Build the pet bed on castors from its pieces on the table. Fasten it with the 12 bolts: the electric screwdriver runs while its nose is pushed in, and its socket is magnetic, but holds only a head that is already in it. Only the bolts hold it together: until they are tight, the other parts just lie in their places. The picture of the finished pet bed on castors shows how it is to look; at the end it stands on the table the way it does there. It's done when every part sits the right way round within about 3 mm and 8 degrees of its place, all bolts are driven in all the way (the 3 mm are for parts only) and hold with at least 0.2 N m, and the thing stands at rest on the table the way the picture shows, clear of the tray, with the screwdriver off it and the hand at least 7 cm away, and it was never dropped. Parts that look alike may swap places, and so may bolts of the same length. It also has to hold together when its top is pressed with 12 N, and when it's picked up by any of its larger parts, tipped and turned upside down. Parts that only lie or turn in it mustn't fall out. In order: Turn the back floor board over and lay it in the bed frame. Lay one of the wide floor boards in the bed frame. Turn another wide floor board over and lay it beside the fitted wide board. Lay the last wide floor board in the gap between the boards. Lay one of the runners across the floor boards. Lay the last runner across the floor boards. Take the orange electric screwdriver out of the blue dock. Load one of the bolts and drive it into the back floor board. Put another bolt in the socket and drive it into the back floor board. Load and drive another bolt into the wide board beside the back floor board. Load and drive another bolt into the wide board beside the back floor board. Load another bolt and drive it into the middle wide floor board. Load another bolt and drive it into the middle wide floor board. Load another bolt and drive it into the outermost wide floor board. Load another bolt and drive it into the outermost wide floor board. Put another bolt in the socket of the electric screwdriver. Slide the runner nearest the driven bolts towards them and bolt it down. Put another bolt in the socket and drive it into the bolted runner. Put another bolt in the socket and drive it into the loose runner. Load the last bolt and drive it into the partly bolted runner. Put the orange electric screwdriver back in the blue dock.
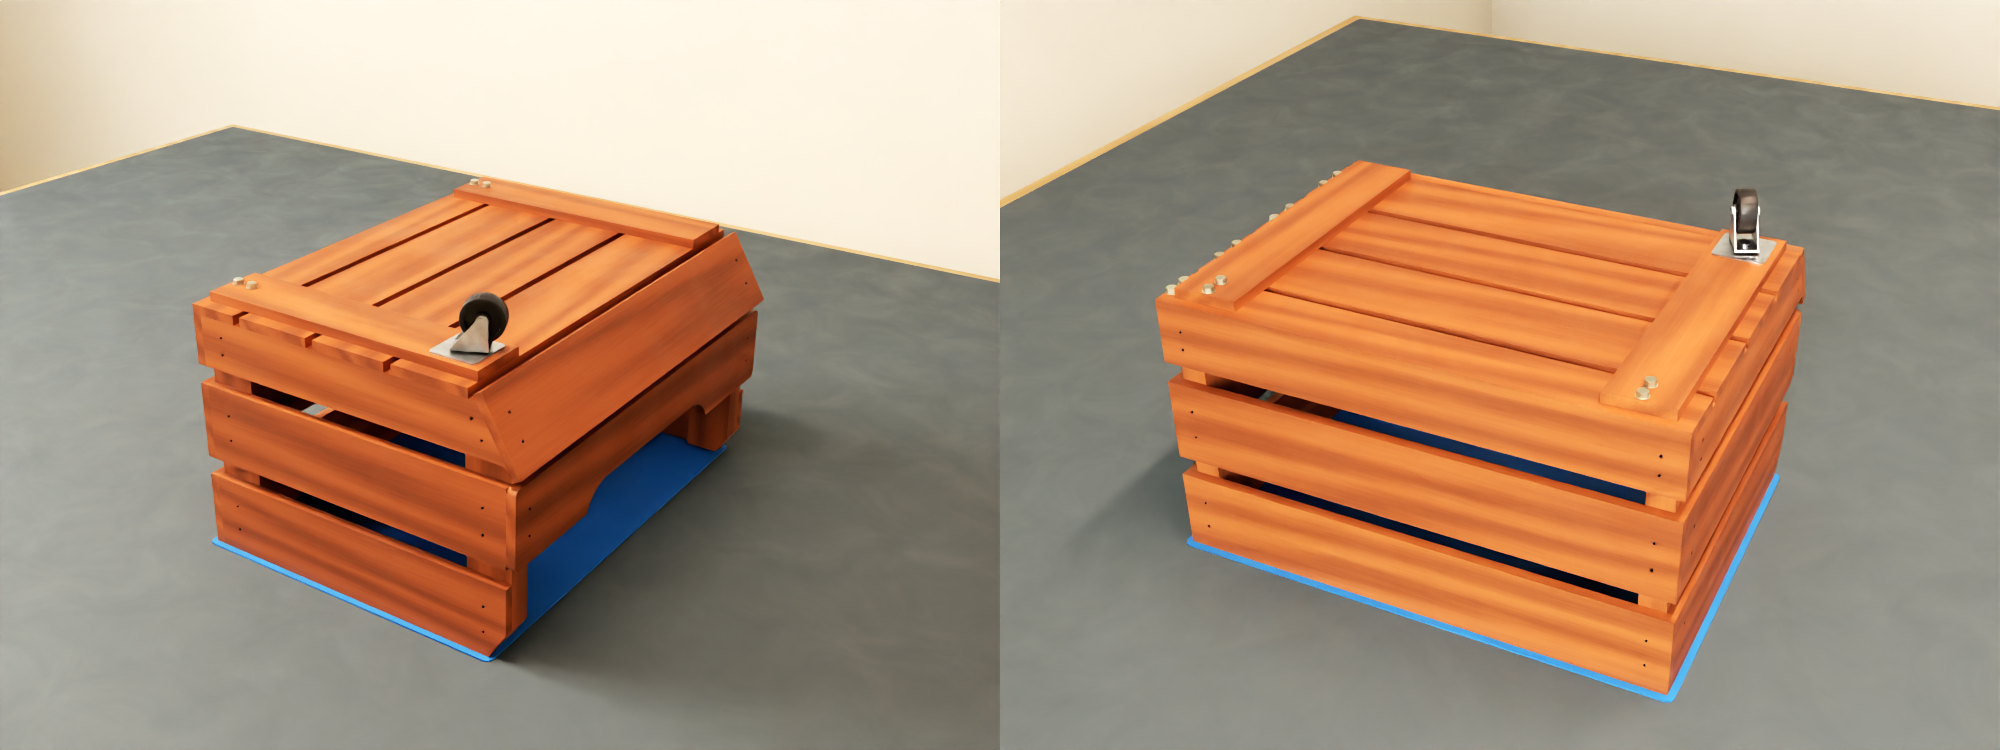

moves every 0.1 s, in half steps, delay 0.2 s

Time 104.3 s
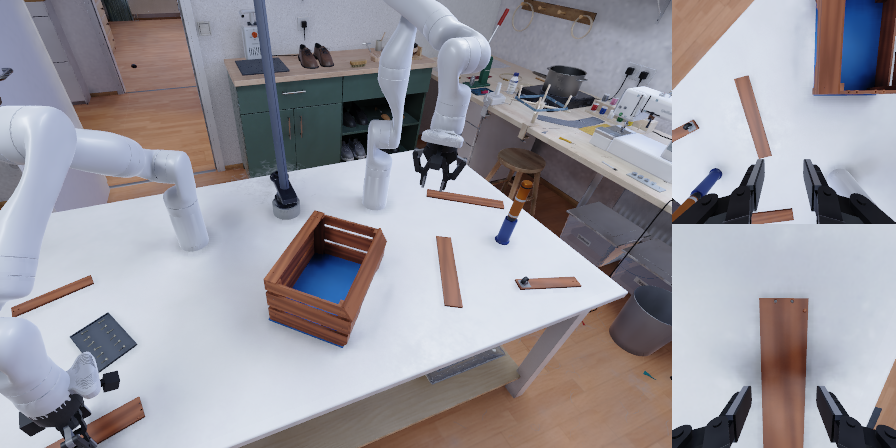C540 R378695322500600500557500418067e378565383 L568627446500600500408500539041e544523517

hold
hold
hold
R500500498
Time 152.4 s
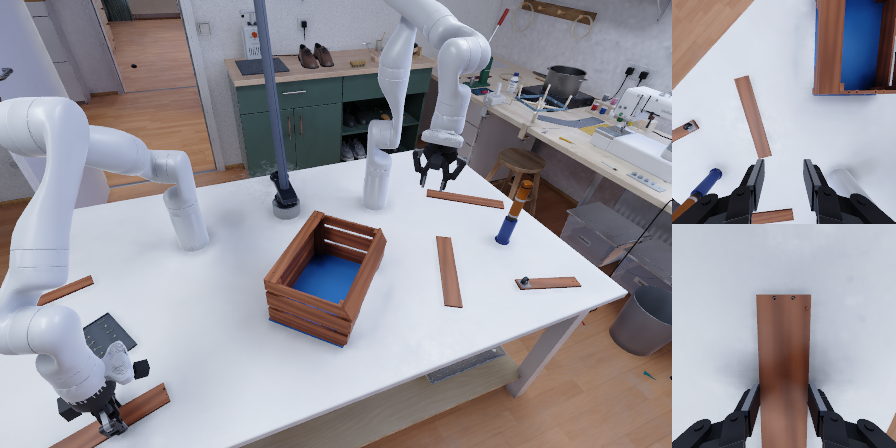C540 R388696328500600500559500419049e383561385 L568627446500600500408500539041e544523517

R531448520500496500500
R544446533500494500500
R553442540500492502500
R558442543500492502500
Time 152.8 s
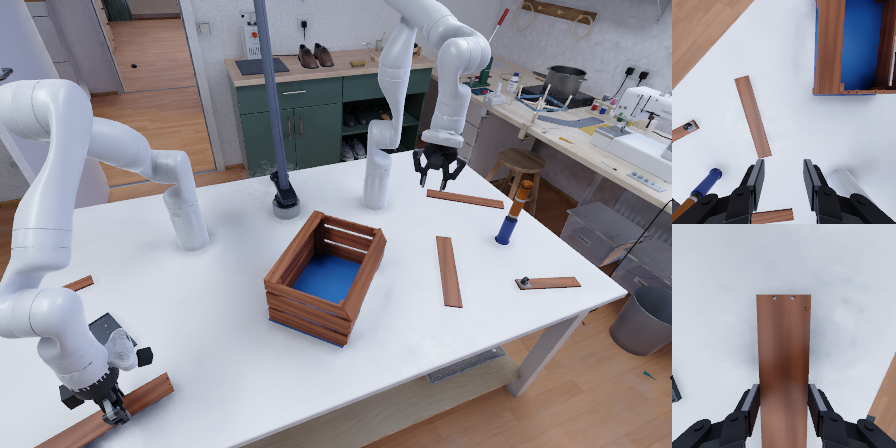C540 R393687331501600499560499420049e385556389 L568627446500600500408500539041e544523517

R562444545502492500500
R562446547502492500500
R564450544500492500500
R566452544500492500500
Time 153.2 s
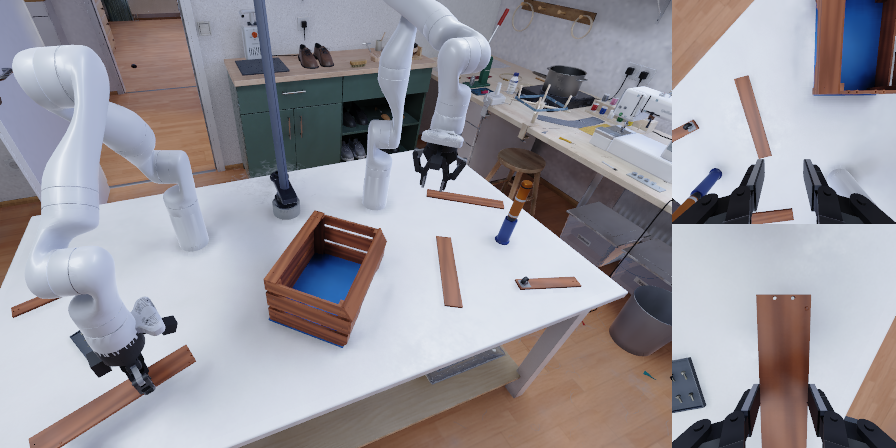C540 R407674342500600500565500424049e392545402 L568627446500600500408500539041e544523517

R566450542502494500500
R568446542502492500500e528474545
R566446544500492500500
R564448546500492500500
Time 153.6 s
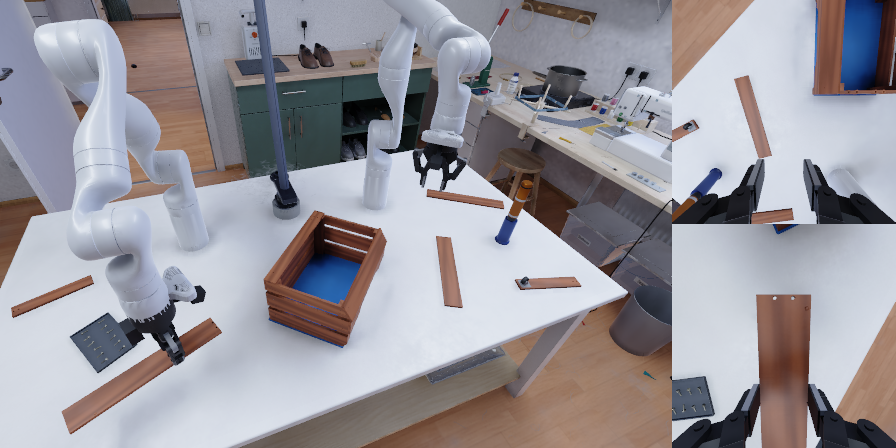C540 R422663351500600500569500428049e397538412 L568627446500600500408500539041e544523517

R562450549500492500500
R567452550502492500500
R573464549502492500500
R581478550500490500500
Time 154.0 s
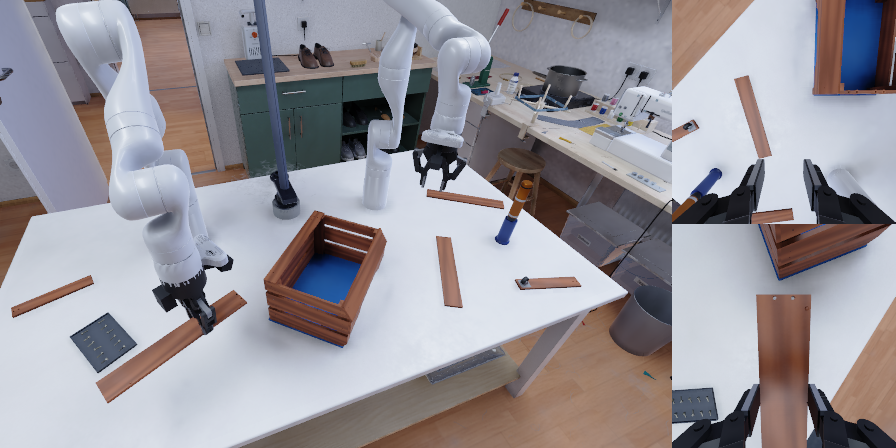C540 R434653360500600499573499432049e400535420 L568627446500600500408500539041e544523517

R588490558500488500500
R588496564500490500500
R587498564500490500500
R587496564500488500500
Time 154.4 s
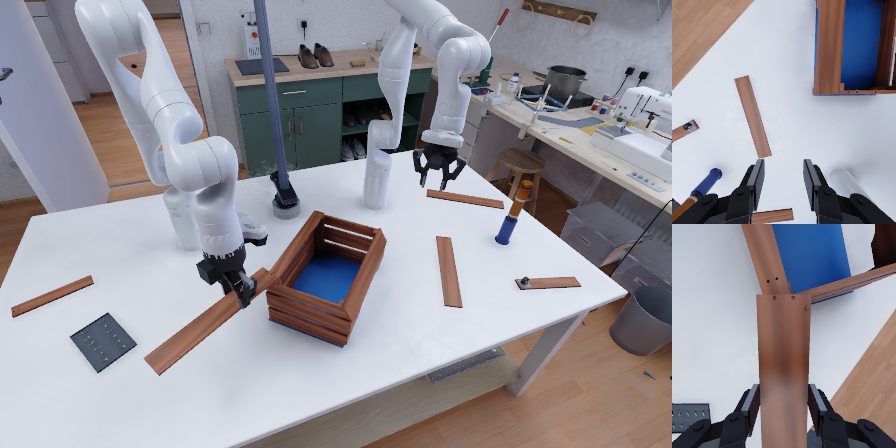C540 R454649373500600500578500438049e407533426 L568627446500600500408500539041e544523517

R588496562500488500500
R588500564500490500500
R588500562500490500500
R588500562500490500500
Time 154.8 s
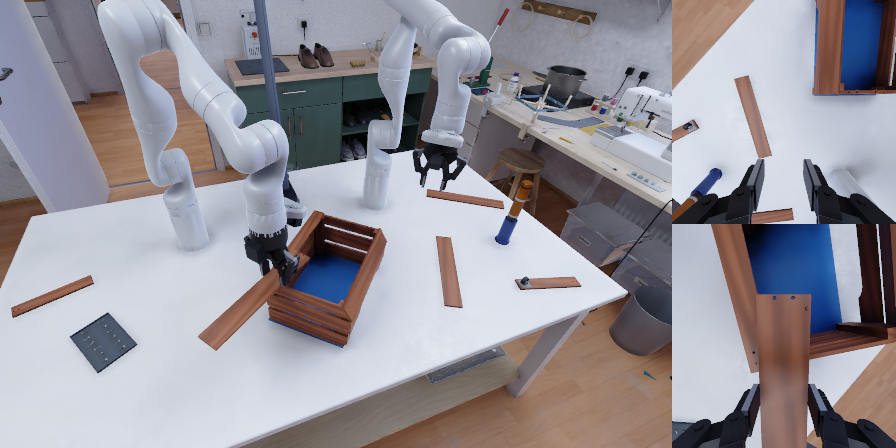C540 R473648387500600500583500444049e415534428 L568627446500600500408500539041e544523517

R588502564500490500500e554514513
R587504566500488498500
R584502562500488498500
R584498558500490500500
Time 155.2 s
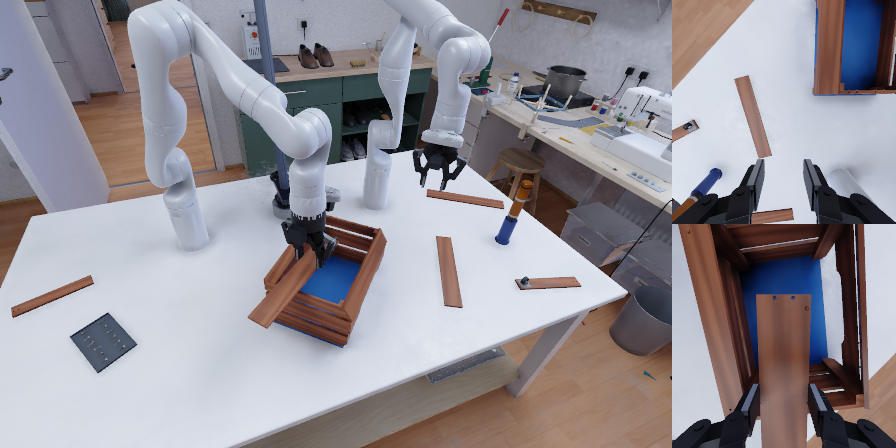C540 R489649399500600500587500450049e423536430 L568627446500600500408500539041e544523517

R582500558500490500500
R580502559500490500500
R573506551500490500500
R559510541500492498500
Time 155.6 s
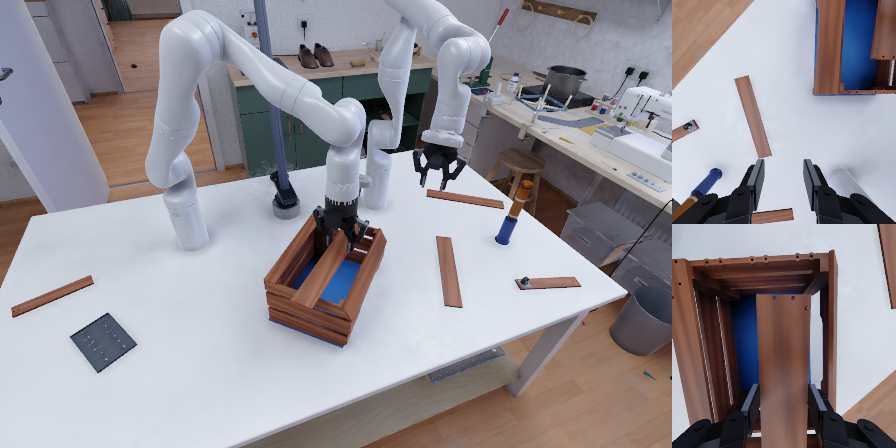C540 R509649413500600500591500458049e438542432 L568627446500600500408500539041e544523517

R537520524
R518524512
R504520503500500500500
R498512500
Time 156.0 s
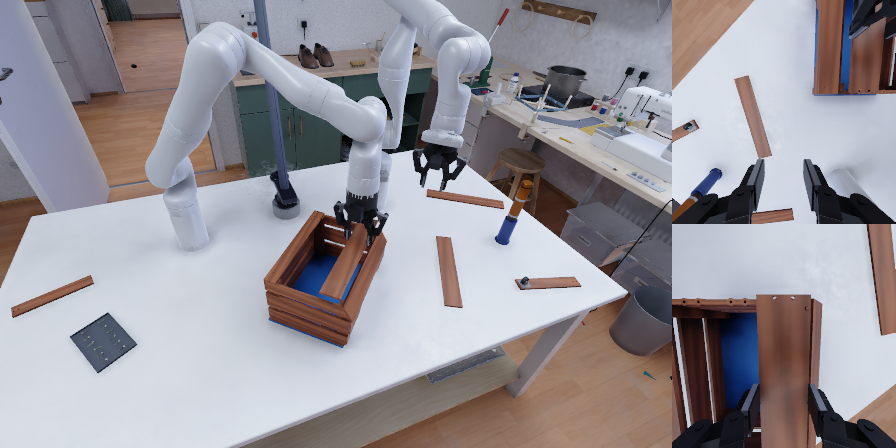C540 R518652419501600500592499461049e445546433 L568627446500600500408500540041e544523517

hold
hold
hold
hold
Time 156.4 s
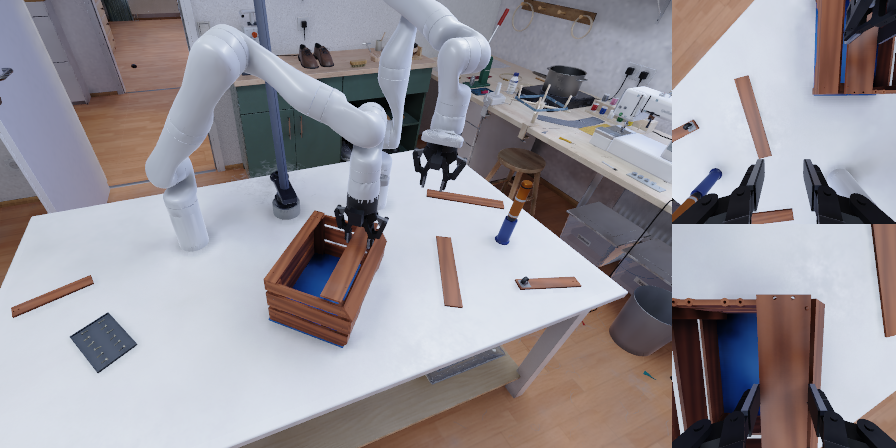C540 R518654419500600500592500461049e445546433 L568627446500600500408500539041e544523517

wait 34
R500500500
R500504500502500500500
R500508500504500500500
R498510500504500500500
R500508500
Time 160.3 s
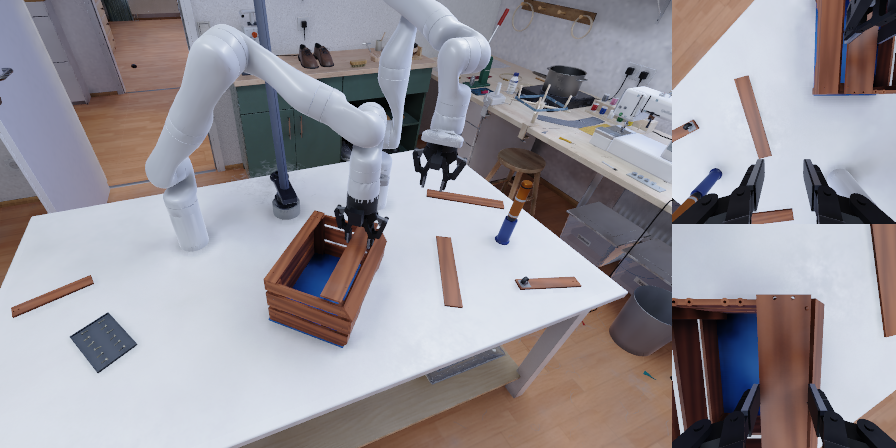C540 R518654419501600501592500461049e445547432 L568627446500600500408500539041e544523517

R500506500
R500506500
hold
hold
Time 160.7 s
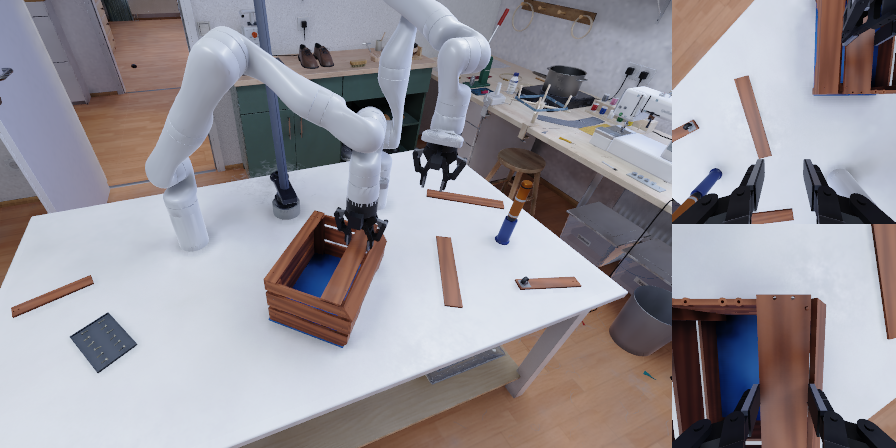C540 R518656419501600502592500461049e445547431 L568627446500600500408500539041e544523517

hold
hold
R500500502502500500500
hold
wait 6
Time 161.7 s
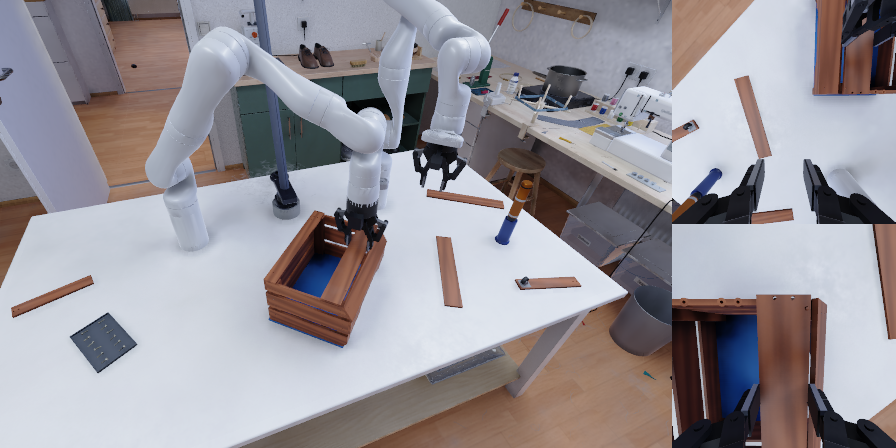C540 R518656419501600502592500461049e446547431 L568627446500600500408500539041e544523517

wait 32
R500500498
hold
hold
R500500498
hold
hold
hold
hold
hold
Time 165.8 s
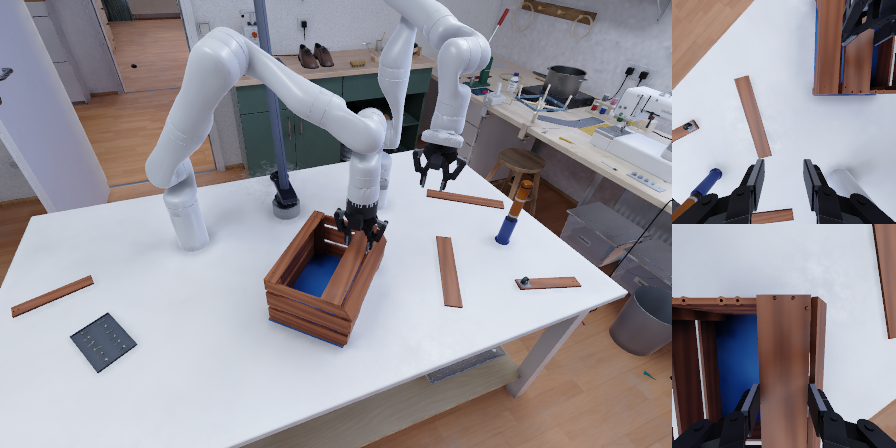C540 R518656419501600502592500461049e445547431 L568627446500600500408500539041e544523517

hold
hold
hold
hold
hold
hold
hold
R500500500502500500500
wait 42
R500502500502500500514
R500502500502500500510
hold
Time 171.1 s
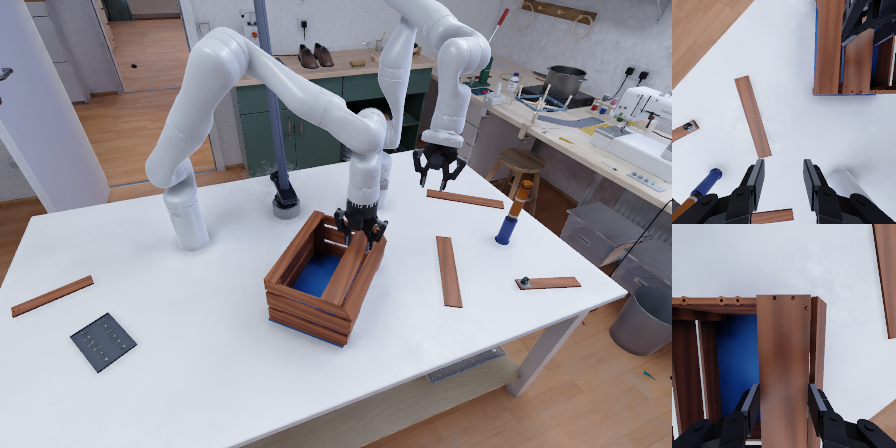C540 R518656419501600502592500461049e445547431 L568627446500600500408500539041e544523517

hold
hold
hold
hold
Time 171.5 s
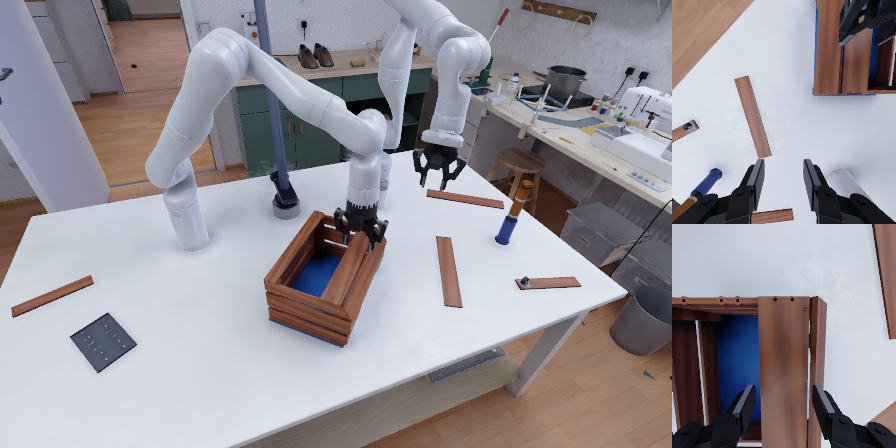C540 R518657419501600503592501461059e445548431 L568627446500600500408500539041e544523517

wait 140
R500498500
R500494500 L502506502
R498488500 L509516505500498500500
R492474497 L522538513500494500500
R479462491 L533560522500492500525
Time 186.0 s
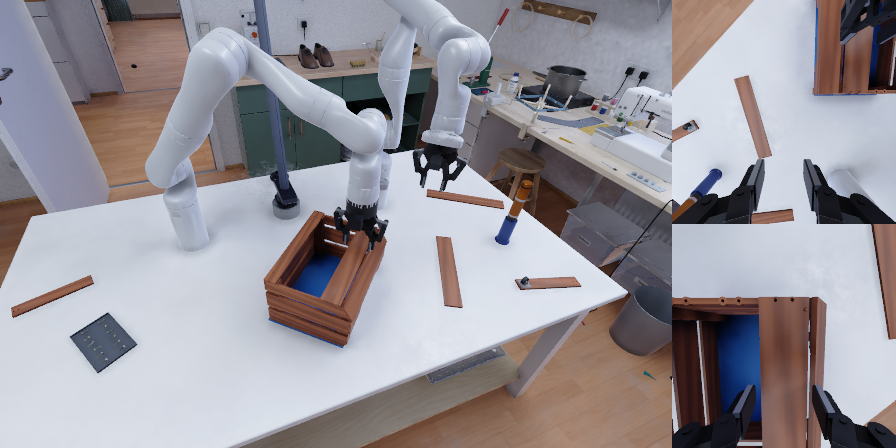C540 R518655419501600503592501461059e445547431 L568629447500600500408500539041e544523517

R451458478498500500500 L544580529500490500500
R426466471 L552590530500488500500
R409468463 L555590536500488500500
R400468460 L551588540498488498500
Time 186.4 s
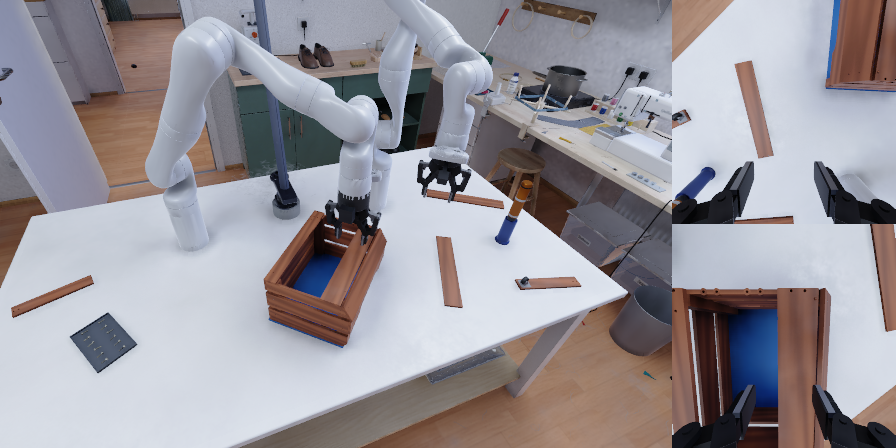C540 R510648416501600502592500461059e439543431 L576642451500600500406500533067e544523513

R396472458 L548586544498488498500
R396478460500500500500 L547588551500486498500
R397478464 L543590553500486498500
R397474468498500502500 L539590552498488500500
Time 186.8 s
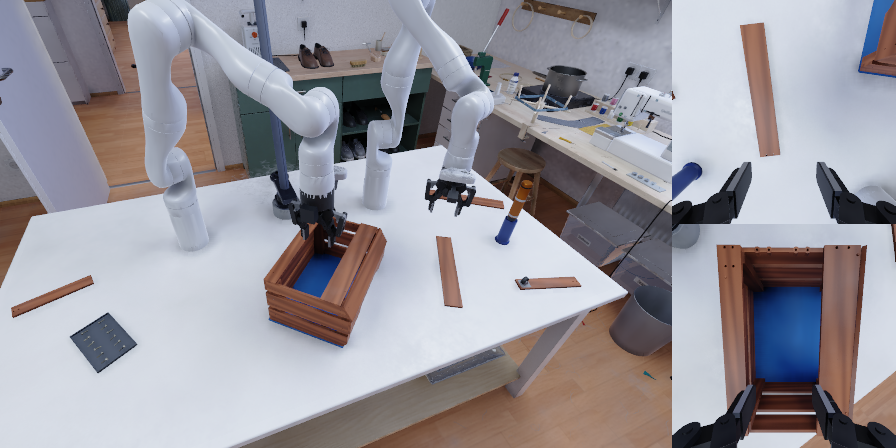C540 R486642407501600502592499461059e418533434 L588664461500600501403500524066e549526497

R397474468e440476538 L536584548498490500500
R397474466 L533574542498490498500
R396474460 L522550530
R398474460 L510524517500496498500
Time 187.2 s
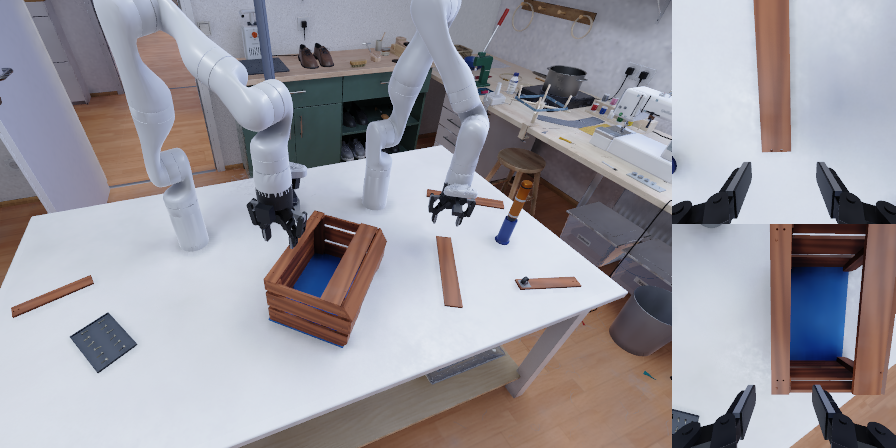C540 R467637401501600501592499462059e407528439 L595680470500600501401499517066e559530487

R400476460498500502500 L503508506
R403478462
R411478467
R422482471
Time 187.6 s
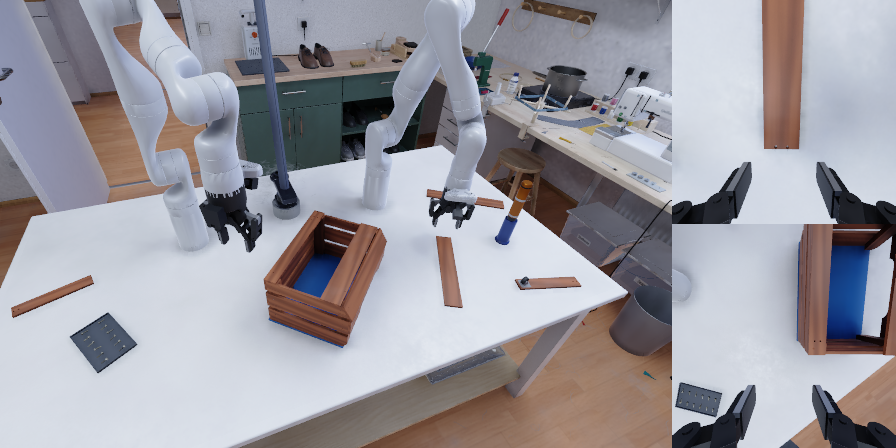C540 R443631391500600500592500462059e394525448 L597685473500600501401500514066e567533483

R447486480
R470492490
R489496495
hold
